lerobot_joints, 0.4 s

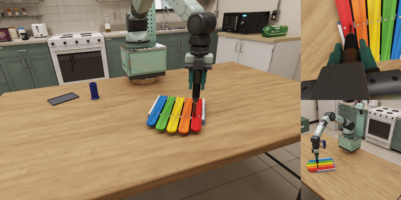R joints 4 56 19 73 -20 54 53, 593 39 167, -1 0 -100, -56 -83 0, 34. Camera 1168 -337 431, -86 28 -43, 32 95 -4
{"j1.pos": 4.0, "j2.pos": 56.3, "j3.pos": 19.1, "j4.pos": 73.1, "j5.pos": -19.7, "j6.pos": 54.2, "j7.pos": 53.2, "grip.pos": 36}

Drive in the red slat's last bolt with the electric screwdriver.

{"j1.pos": 4.1, "j2.pos": 54.5, "j3.pos": 19.2, "j4.pos": 73.2, "j5.pos": -19.2, "j6.pos": 55.7, "j7.pos": 53.0, "grip.pos": 26}
